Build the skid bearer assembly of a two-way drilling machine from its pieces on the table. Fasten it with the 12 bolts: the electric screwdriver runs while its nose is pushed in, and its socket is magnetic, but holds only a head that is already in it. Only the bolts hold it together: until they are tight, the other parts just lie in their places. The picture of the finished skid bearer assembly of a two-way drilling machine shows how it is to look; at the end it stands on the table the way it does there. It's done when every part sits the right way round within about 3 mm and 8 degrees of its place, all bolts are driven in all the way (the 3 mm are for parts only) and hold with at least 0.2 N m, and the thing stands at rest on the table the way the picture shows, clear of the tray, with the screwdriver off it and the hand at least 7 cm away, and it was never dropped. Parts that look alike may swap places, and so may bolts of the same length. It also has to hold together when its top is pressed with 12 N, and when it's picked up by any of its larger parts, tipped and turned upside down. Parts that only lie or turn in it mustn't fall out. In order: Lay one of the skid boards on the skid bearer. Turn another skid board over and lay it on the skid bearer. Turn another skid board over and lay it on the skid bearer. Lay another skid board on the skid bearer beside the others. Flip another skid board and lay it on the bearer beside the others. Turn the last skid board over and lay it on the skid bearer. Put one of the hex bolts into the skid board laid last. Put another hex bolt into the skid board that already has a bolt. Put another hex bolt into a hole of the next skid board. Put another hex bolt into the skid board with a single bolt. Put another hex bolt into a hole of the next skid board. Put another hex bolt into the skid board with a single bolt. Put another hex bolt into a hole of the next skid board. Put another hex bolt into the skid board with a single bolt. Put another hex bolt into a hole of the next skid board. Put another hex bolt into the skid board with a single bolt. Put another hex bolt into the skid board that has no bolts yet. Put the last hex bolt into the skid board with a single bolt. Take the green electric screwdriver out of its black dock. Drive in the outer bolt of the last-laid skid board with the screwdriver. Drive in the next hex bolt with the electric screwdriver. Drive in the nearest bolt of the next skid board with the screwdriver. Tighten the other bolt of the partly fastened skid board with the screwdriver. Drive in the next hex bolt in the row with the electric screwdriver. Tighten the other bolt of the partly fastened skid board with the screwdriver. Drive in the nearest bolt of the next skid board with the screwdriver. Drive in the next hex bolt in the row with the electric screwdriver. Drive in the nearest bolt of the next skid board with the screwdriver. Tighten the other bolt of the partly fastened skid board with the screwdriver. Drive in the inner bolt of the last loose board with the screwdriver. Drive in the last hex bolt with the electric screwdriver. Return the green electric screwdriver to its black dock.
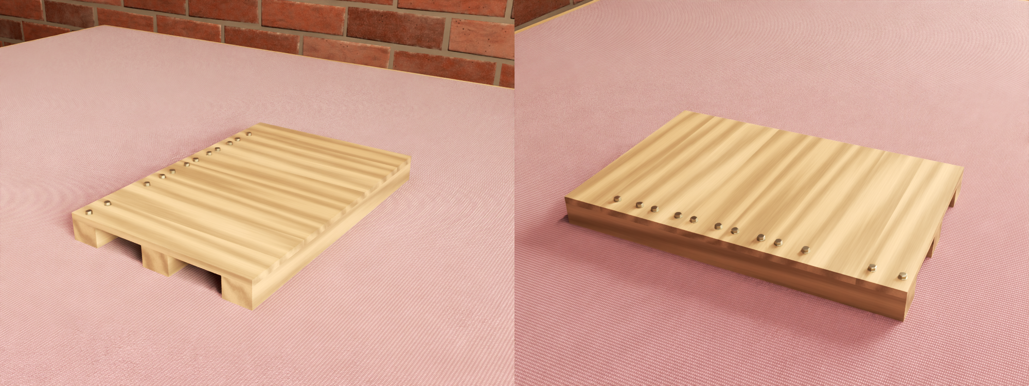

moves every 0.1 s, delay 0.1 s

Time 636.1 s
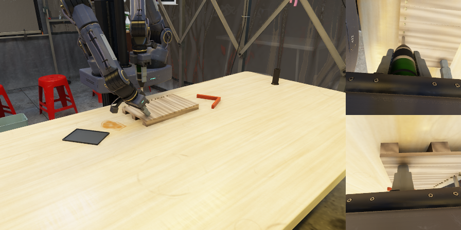C523 R469612509544579543429500571000e409499507 L458585549500600501563501423038e454471604

hold
hold
L500505502
hold
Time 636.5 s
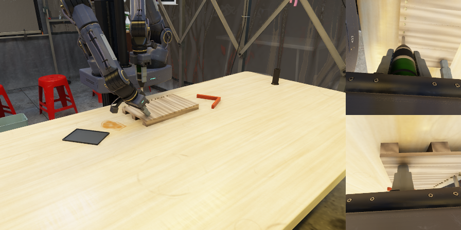C523 R469612509544579543429500571000e409499507 L458585549500600501563501423038e454471604

hold
hold
hold
L500505501
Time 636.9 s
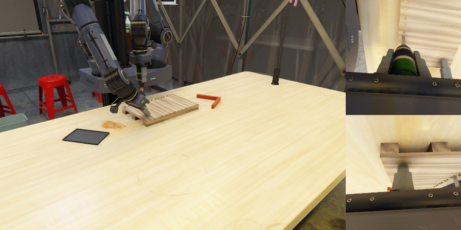C523 R469612509544579543429500571000e409499507 L458585550500600500563501423038e454471604

hold
hold
hold
hold
